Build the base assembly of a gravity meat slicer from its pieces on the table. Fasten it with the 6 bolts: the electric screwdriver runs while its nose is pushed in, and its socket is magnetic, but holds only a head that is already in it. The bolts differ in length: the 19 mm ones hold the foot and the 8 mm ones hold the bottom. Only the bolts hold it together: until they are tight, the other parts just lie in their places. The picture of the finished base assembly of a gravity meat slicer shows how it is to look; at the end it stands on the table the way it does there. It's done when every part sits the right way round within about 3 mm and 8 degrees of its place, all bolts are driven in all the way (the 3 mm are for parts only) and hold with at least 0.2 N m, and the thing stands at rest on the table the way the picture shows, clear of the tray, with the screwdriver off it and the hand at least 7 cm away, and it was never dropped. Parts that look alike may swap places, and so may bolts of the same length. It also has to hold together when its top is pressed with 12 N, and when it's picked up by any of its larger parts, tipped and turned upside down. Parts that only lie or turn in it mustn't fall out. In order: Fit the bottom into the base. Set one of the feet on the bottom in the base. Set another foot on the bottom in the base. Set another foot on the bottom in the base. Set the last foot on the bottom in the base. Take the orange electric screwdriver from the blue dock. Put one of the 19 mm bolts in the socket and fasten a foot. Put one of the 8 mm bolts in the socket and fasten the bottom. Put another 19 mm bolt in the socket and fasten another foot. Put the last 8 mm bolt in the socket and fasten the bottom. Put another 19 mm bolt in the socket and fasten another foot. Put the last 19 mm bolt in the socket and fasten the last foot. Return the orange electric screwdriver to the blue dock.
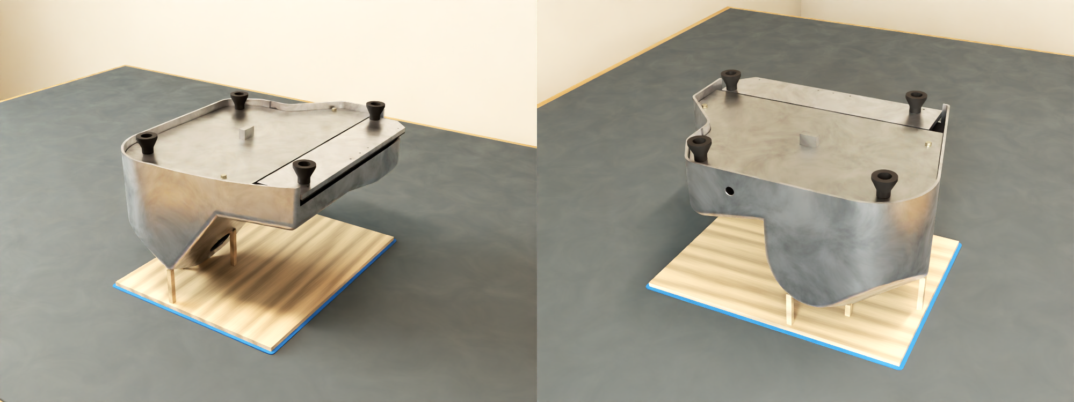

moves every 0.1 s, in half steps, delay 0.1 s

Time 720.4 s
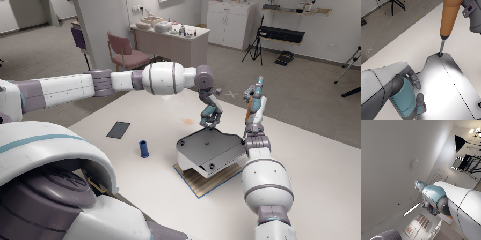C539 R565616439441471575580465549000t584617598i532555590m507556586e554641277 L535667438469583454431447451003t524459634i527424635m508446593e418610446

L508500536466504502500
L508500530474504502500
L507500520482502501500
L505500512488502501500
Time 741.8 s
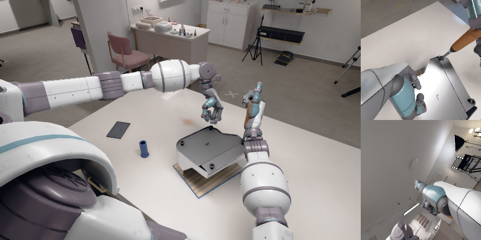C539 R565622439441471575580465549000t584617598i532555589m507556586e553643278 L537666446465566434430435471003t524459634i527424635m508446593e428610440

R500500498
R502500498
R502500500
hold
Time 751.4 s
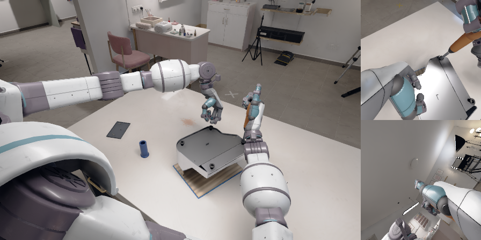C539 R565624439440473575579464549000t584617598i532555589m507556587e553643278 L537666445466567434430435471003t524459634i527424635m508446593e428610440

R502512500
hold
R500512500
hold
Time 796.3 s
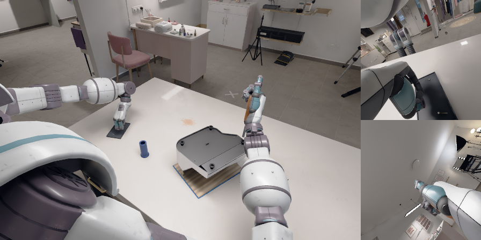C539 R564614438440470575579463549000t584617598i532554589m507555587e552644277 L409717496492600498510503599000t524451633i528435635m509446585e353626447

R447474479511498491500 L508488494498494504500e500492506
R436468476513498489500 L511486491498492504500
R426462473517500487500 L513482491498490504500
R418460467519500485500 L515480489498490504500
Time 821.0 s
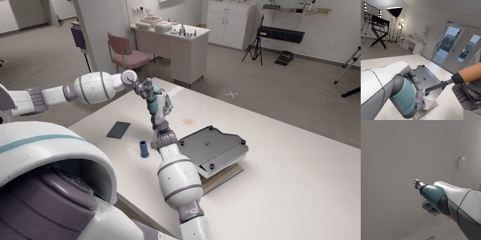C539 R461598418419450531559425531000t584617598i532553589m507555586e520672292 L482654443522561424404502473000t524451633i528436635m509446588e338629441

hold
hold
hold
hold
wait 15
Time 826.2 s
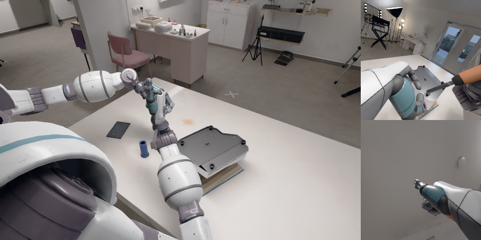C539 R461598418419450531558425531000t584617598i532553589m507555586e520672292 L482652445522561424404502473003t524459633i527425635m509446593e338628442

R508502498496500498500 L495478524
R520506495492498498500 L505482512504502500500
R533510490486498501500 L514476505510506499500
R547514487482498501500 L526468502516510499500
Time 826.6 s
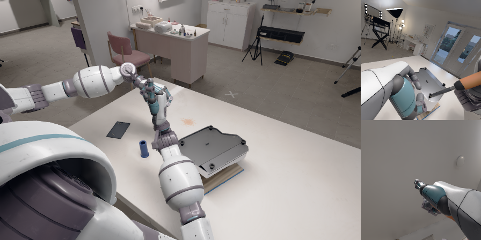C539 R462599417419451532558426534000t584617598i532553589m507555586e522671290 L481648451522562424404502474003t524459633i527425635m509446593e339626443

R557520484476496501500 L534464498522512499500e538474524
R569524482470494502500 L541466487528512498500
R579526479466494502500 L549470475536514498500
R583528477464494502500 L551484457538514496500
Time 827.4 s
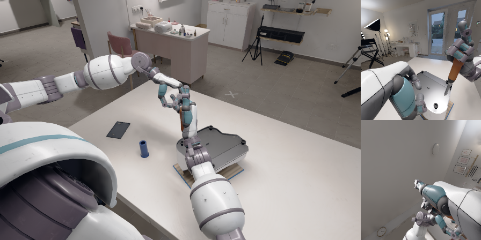C539 R492610410418464545558451566000t584617598i532553589m507555586e544651262 L498641440514588455401513495003t524459633i527425635m509446593e354620450

R536530492484498499500 L505546412528494492500
R524526495488500499500 L489548415524490493500
R512524497 L475552413522484493500
R504518500 L467548416520480495500
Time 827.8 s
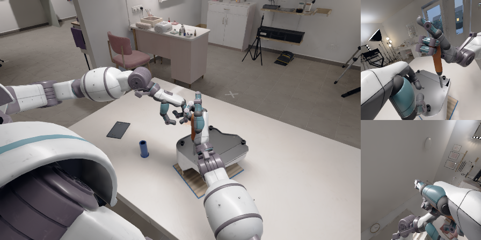C539 R501617409418469548557461572000t584617598i532553589m507555586e550643255 L500651422519595476402518494003t524459633i527425635m509446593e352625447

R498514500 L461544424516478495500
R498508500498498498500 L460540438514478495500
L465534450510482497500
L474526462508486498500
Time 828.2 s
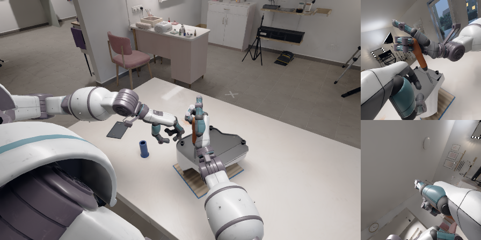C539 R502621408417470548556462573000t584617598i532553589m507555586e550642255 L493661406525596491405523481003t524459633i527425635m509446593e345637439

L482520473506490498500e489522479
L489512485504494500500
L496504494
hold
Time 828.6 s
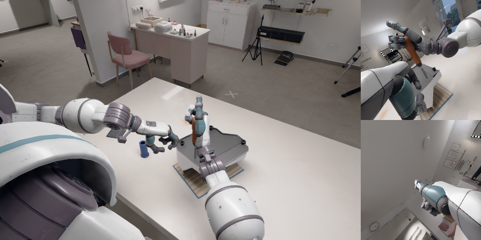C539 R502621408417470548556461573000t584617598i532553589m507555586e550642255 L488665400528596497407526475003t524459633i527425635m509446593e342642433

R500500500
L500500500
hold
hold
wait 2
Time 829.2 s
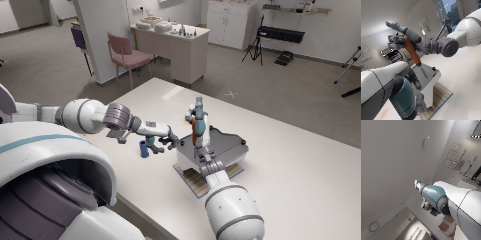C539 R502621408417470548556462573000t584617598i532553589m507555586e550642255 L488665400527596497407526475003t524459633i527425635m509446593e342642433

hold
hold
hold
hold
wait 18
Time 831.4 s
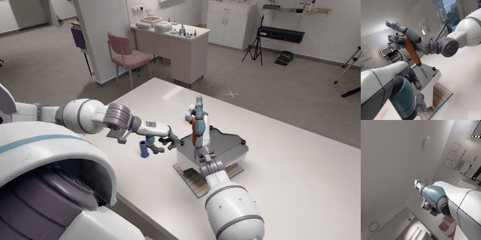C539 R502621408417470548556461573000t584617598i532553589m507555586e550642255 L488665400527596497407526475003t524459633i527425635m509446593e342642433

hold
hold
hold
hold
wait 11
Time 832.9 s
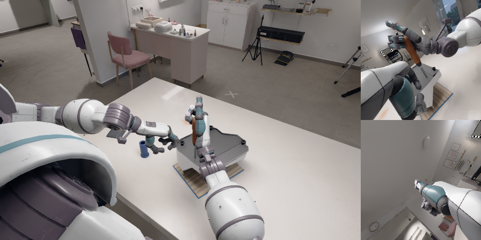C539 R502621408417470548556461573000t584617598i532553589m507555586e550642255 L488665400527596497407526475003t524459633i527425635m509446593e342642433

hold
hold
hold
hold
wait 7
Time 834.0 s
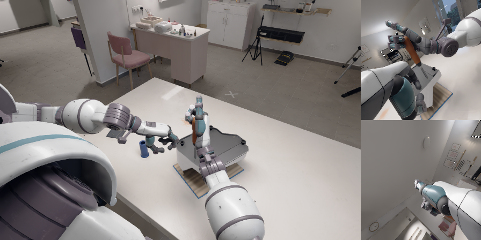C539 R502621408417470548556462573000t584617598i532553589m507555586e550642255 L488665400527596497407526475003t524459633i527425635m509446593e342642433

hold
hold
hold
hold
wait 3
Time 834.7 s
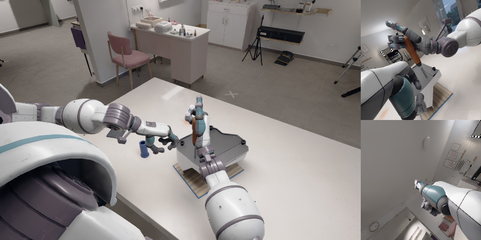C539 R502621408417470548556462573000t584617598i532553589m507555586e550642255 L488665400527596497407526475003t524459633i527425635m509446593e342642433

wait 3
L500500502
R498500500 L505500510498498502500
R498502500 L513498519492496506500
R500504498 L522498533487496513500
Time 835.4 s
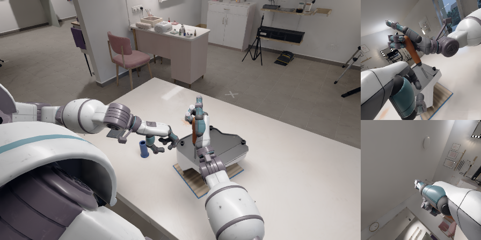C539 R502621408417470548556461573000t584617598i532553589m507555586e550642255 L489665401527596497407525474003t524459633i527425635m509446593e342642434

R500506498 L531498544483496517500
R500506500 L538498560477496523500
R498504500 L544496569472496528500
L549496579466500532500
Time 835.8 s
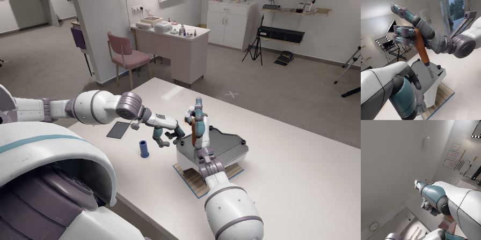C539 R502622408417470548556462573000t584617598i532553589m507555586e550643255 L494665410515598485405509469003t524459633i527425635m509446593e352638439

L551498585462506534500
L551496583462512534500
L549498575462518532500
L544498563464520528500
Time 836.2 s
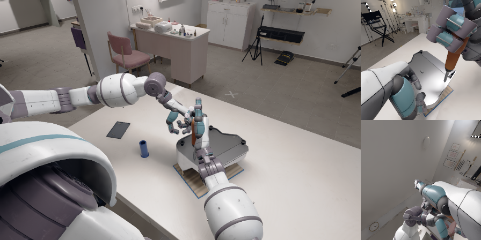C539 R501622408417470548556462573000t584617598i532553589m507555586e549643255 L504665426489591459406477474003t524459633i527425635m509446593e372630446

L537498554470520526500
L529500542477518521500
R500498498 L524500533481516515500
L515502523487512511500
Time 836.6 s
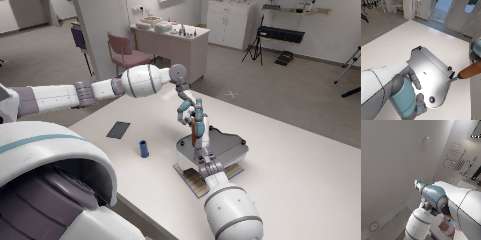C539 R501622408417470548556462573000t584617598i532553589m507555586e549643255 L511664437466574442410456497003t524459633i527425635m509446593e395624447

L509500515493508508500
L502500508
L502498502
hold
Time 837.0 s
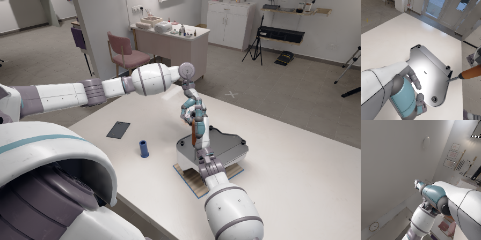C539 R502622408417470548556462573000t584617598i532553589m507555586e549643255 L513663441457567439413451506003t524459633i527425635m509446593e405622445

hold
hold
hold
hold
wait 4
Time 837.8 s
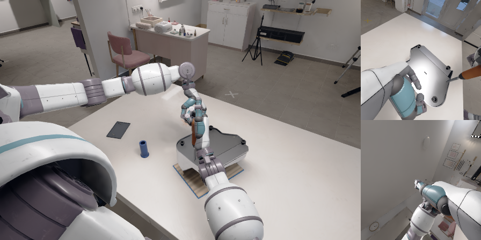C539 R501622408417470548556461573000t584617598i532553589m507555586e549642255 L513663441458567439413451506003t524459633i527425635m509446593e405622445

hold
hold
hold
hold
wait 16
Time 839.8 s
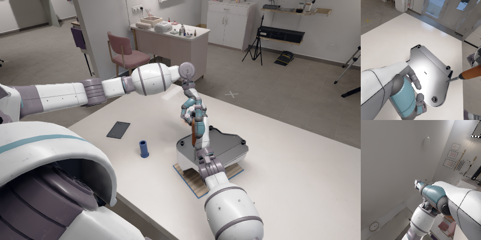C539 R501622408417470548556462573000t584617598i532553589m507555586e549642255 L513663441458567439413451506003t524459633i527425635m509446593e405622445

hold
hold
hold
hold
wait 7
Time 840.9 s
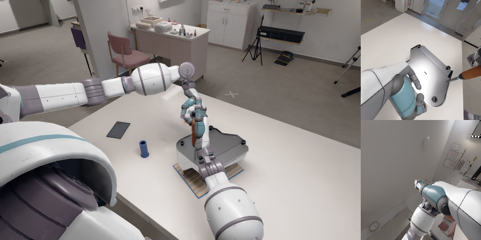C539 R501622408417470548556462573000t584617598i532553589m507555586e549642255 L513663441458567439413451506003t524459633i527425635m509446593e405622445

hold
hold
hold
hold
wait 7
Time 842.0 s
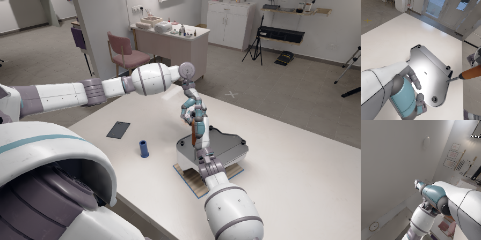C539 R501622408417470548556462573000t584617598i532553589m507555586e549642255 L513663441458567439413451506003t524459633i527425635m509446593e405622445

hold
hold
hold
hold
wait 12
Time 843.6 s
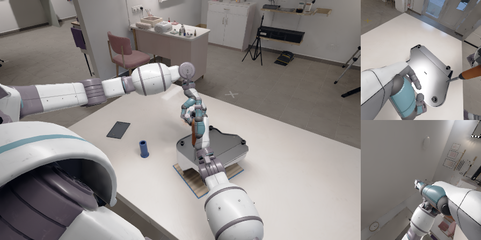C539 R501622408417470548556462573000t584617598i532553589m507555586e549642255 L513663441458567439413451506003t524459633i527425635m509446593e405622445

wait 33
R500500500
R500504500
R500508500
hold
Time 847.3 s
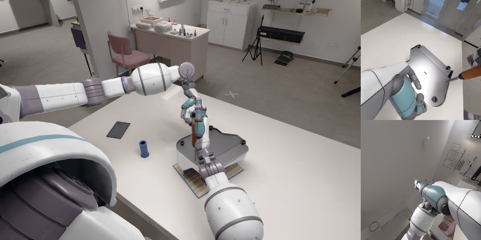C539 R502623408417470548556461573000t584617598i532553589m507555586e549643255 L513663441458567439413451506003t524459633i527425635m509446593e405622445

R500502502
R498500500
hold
hold
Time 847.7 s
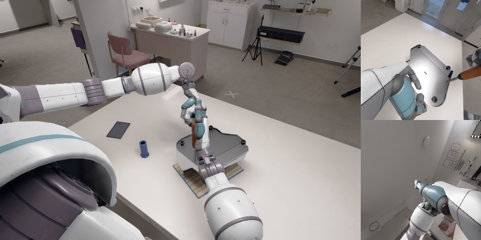C539 R501624408417470548556461573000t584617598i532553589m507555586e549643255 L513663441458567439413451506003t524459633i527425635m509446593e405622445

hold
R502500500
R500500502
R498500500
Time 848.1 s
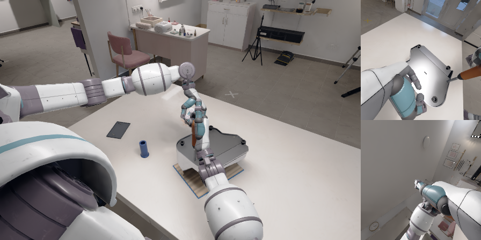C539 R502624408417470548556462573000t584617598i532553589m507555586e549643255 L513663441458567439413451506003t524459633i527425635m509446593e405622445

hold
R500500498
hold
R500500500
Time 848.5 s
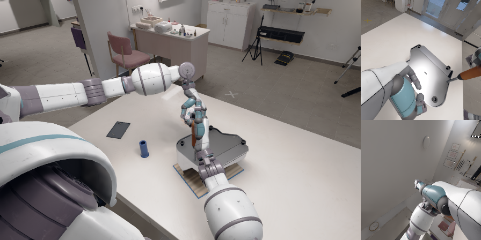C539 R501624408417470548556461573000t584617598i532553589m507555586e549643255 L513663441458567439413451506003t524459633i527425635m509446593e405622445

R500500502
R498500502
R498500500
hold
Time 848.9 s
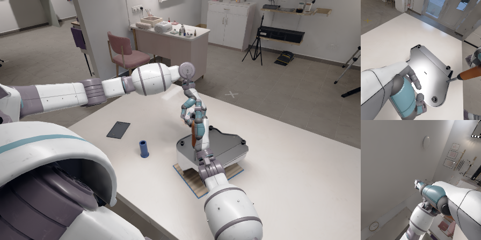C539 R501624408417470548556462573000t584617598i532553589m507555586e549643255 L513663441458567439413451506003t524459633i527425635m509446593e405622445

R500500498
hold
hold
hold
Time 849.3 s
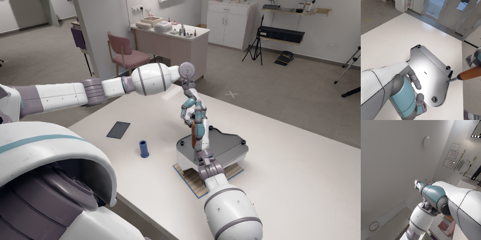C539 R501625408417470548556461573000t584617598i532553589m507555586e549643255 L513663441458567439413451506003t524459633i527425635m509446593e405622445

hold
hold
hold
hold
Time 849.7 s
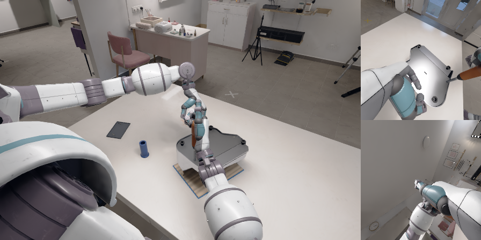C539 R501625408417470548556461573000t584617598i532553589m507555586e549643255 L513663441458567439413451506003t524459633i527425635m509446593e405622445

hold
hold
hold
hold
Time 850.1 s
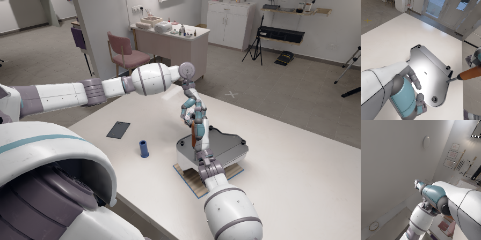C539 R501625408417470548556461573000t584617598i532553589m507555586e549643255 L513663441458567439413451506003t524459633i527425635m509446593e405622445

hold
hold
hold
hold
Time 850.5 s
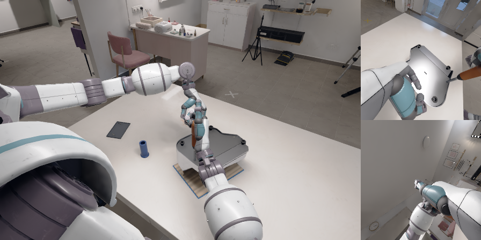C539 R501625408417470548556461573000t584617598i532553589m507555586e549643255 L513663441458567439413451506003t524459633i527425635m509446593e405622445

hold
hold
hold
hold
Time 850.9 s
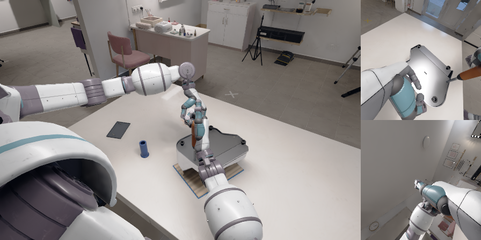C539 R501625408417470548556461573000t584617598i532553589m507555586e549643255 L513663441458567439413451506003t524459633i527425635m509446593e405622445

hold
hold
hold
hold
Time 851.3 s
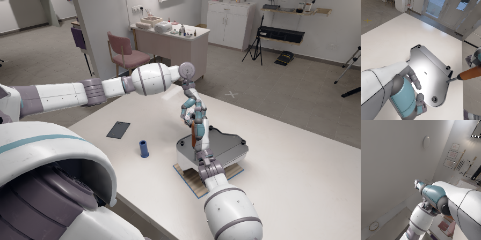C539 R501625408417470548556461573000t584617598i532553589m507555586e549643255 L513663441458567439413451506003t524459633i527425635m509446593e405622445

hold
hold
hold
hold
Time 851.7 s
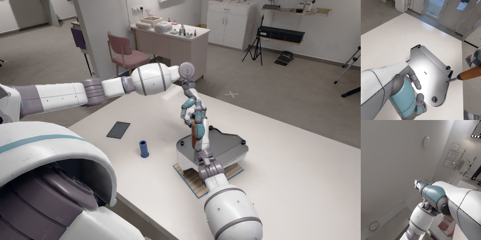C539 R501625408417470548556461573000t584617598i532553589m507555586e549643255 L513663441458567439413451506003t524459633i527425635m509446593e405622445

hold
hold
hold
hold
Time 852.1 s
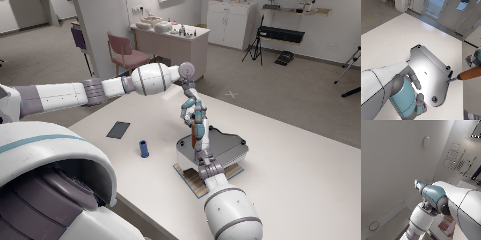C539 R501625408417470548556461573000t584617598i532553589m507555586e549643255 L513663441458567439413451506003t524459633i527425635m509446593e405622445

hold
hold
hold
hold
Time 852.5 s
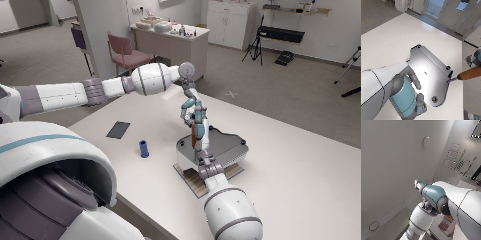C539 R501625408417470548556461573000t584617598i532553589m507555586e549643255 L513663441458567439413451506003t524459633i527425635m509446593e405622445

hold
hold
hold
hold
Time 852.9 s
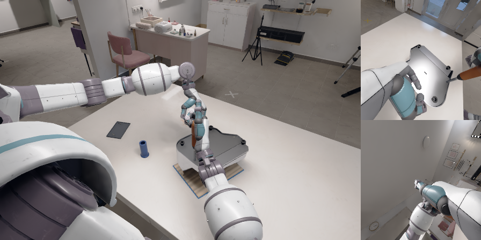C539 R501625408417470548556461573000t584617598i532553589m507555586e549643255 L513663441458567439413451506003t524459633i527425635m509446593e405622445

hold
hold
hold
hold
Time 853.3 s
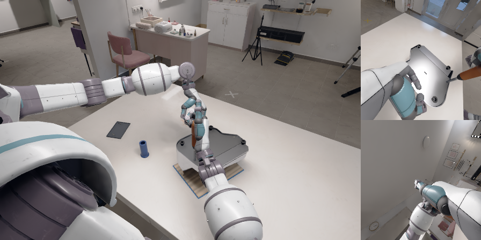C539 R501625408417470548556461573000t584617598i532553589m507555586e549643255 L513663441458567439413451506003t524459633i527425635m509446593e405622445

hold
hold
hold
hold
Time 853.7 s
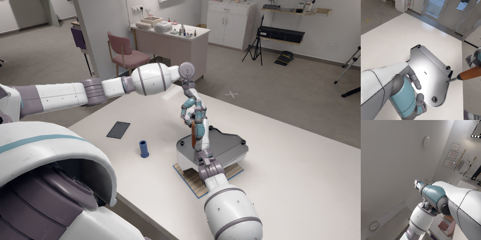C539 R501625408417470548556461573000t584617598i532553589m507555586e549643255 L513663441458567439413451506003t524459633i527425635m509446593e405622445

hold
hold
R500498500
R500496500
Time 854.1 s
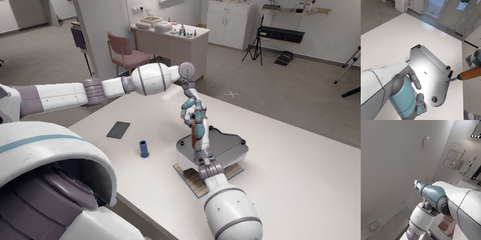C539 R501625408417470548556461573000t584617598i532553589m507555586e549643255 L513663441458567439413451506003t524459633i527425635m509446593e405622445

hold
R498500500
hold
R500500500
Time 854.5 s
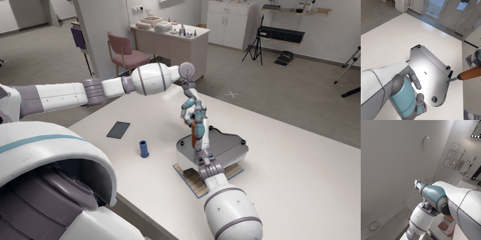C539 R501625408417470548556461573000t584617598i532553589m507555586e549643255 L513663441458567439413451506003t524459633i527425635m509446593e405622445

R502500500
hold
R498500500
hold
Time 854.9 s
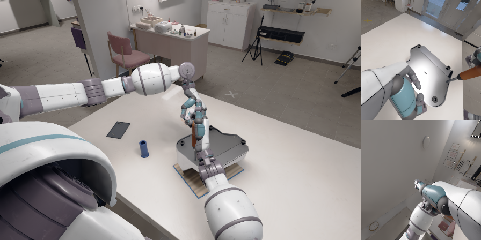C539 R502625408417470548556461573000t584617598i532553589m507555586e549643255 L513663441458567439413451506003t524459633i527425635m509446593e405622445

hold
R500500498
R502500500
hold
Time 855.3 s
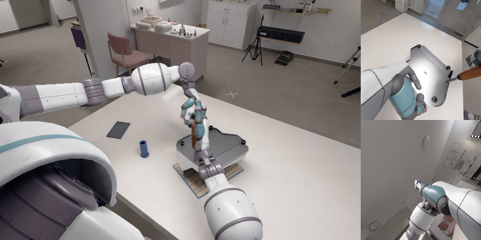C539 R501625408417470548556461573000t584617598i532553589m507555586e549643255 L513663441458567439413451506003t524459633i527425635m509446593e405622445

R498500502
hold
R500498498
hold
